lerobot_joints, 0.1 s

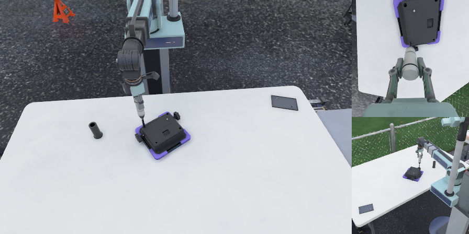R joints 4 97 65 65 0 -96 -120, 637 -40 258, 1 0 -100, 90 43 1, 33. Torso joints 685. Base. Camera 1258 71 949, -61 5 -79, 9 100 0
{"j1.pos": 4.0, "j2.pos": 96.9, "j3.pos": 64.9, "j4.pos": 64.9, "j5.pos": 0.4, "j6.pos": -96.2, "j7.pos": -119.5, "grip.pos": 35, "t1.pos": 685.0, "forward.pos": 0.0, "left.pos": 0.0, "turn_left.pos": 0.0}

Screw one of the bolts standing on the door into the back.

{"j1.pos": 4.0, "j2.pos": 96.8, "j3.pos": 64.2, "j4.pos": 64.2, "j5.pos": 0.3, "j6.pos": -96.0, "j7.pos": -119.5, "grip.pos": 0, "t1.pos": 685.1, "forward.pos": 0.0, "left.pos": 0.0, "turn_left.pos": 0.0}
